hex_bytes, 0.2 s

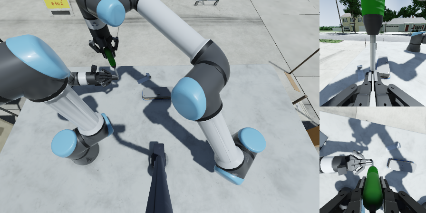R -252 502 557, 0 100 1, 98 0 21, 31. L -275 680 553, 96 19 21, 22 0 -98, 3. Camera 845, 0 89 46, 100 0 0

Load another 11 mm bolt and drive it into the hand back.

800800800800800800BFB800800800800800800DC5
